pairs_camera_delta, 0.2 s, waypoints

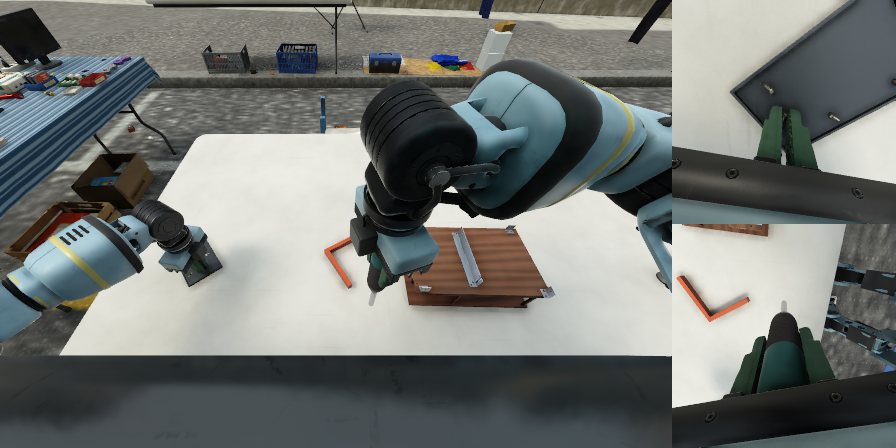R 65 63 354, 2 62 79, 31 74 -59, 33. L -372 121 668, 0 62 78, 15 -77 62, 6. Base. Camera 614, 0 -62 -78

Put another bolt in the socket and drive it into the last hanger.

R: position x=+0 y=-1 z=-1 grip=-33 | L: position x=+1 y=-1 z=+0 grip=-1
